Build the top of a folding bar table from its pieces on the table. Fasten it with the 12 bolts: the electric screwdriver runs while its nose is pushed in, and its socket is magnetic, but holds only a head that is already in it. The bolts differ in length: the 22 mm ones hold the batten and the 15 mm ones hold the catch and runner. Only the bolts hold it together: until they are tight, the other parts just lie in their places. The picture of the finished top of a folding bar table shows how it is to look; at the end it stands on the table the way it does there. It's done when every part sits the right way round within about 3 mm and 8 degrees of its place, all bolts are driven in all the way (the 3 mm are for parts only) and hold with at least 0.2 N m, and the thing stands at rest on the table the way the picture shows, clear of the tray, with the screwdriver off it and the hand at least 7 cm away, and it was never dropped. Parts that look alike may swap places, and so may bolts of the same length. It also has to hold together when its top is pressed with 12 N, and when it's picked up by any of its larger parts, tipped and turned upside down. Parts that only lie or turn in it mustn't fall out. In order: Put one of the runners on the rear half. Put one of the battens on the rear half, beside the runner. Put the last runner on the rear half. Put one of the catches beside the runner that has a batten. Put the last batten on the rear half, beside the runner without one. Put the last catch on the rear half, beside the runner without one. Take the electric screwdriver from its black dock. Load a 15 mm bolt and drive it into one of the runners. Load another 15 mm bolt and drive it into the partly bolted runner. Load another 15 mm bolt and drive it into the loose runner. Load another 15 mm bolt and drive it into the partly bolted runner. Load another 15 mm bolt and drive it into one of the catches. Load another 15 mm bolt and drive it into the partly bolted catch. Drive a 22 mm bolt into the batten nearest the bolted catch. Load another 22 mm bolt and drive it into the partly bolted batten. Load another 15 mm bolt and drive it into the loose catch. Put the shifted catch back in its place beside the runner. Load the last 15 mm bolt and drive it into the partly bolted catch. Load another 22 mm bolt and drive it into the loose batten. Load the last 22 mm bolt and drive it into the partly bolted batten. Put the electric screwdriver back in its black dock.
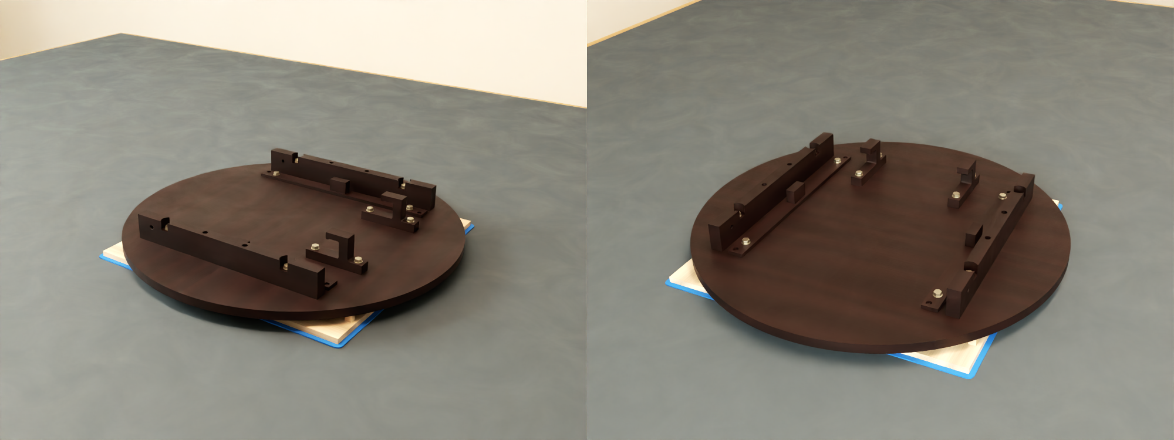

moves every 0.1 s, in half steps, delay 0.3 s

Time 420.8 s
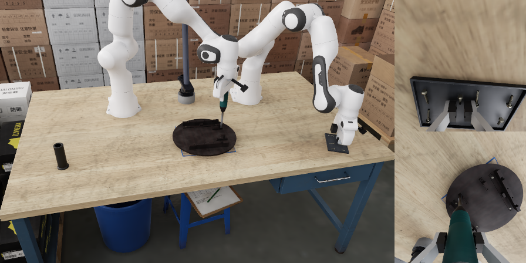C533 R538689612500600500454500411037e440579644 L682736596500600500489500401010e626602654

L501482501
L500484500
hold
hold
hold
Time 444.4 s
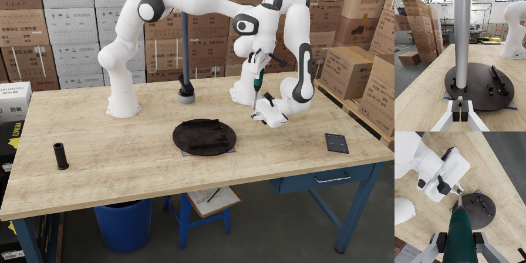C533 R572651595500600500454500411037e459592636 L571703594407514467466500594002e605587659

R499506501
R500502500500502500500
R500504500500508500500
R499502501500516500500
R499500501500524500500 L500498500
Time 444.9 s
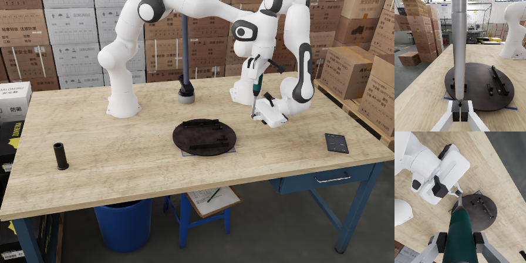C533 R571657594500600500454500411037e459592636 L571703594407514467466500594002e605587659

R501500501500532500500
R503502503500540500500
R501502501500546500500
R500502500500550500500
R500500497500552500500
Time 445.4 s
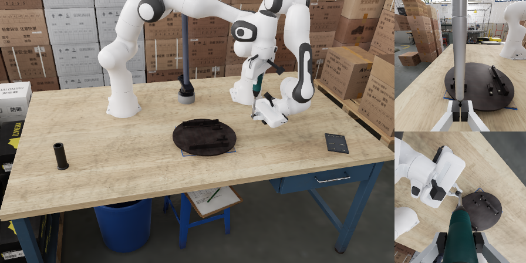C533 R571658594500600500439500420037e459592636 L571703594407514467466500594002e605587660

R500502500500550500500
R499502499500550500500
R499502501500552500500
R500502500500552500500
R500500500500550500500
